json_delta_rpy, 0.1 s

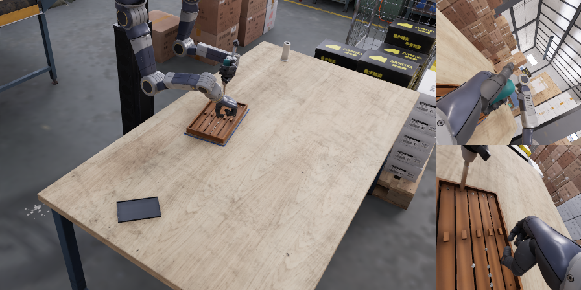R 527 -127 65, 0 0 -100, 48 88 0, 4, tips 18 33 106, 18 61 108, 6 44 75, -10 40 66, -21 39 60. L 396 -10 217, -29 -93 23, -96 29 -3, 0, tips 65 -97 78, 21 -42 86, 5 -34 77, -11 -31 69, -30 -50 77. Base. Camera 1277 -1450 1115, -40 68 -62, 83 55 7

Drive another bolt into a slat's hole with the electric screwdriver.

{"left": {"position": {"x": -0.2, "y": 0.0, "z": -1.3}}}
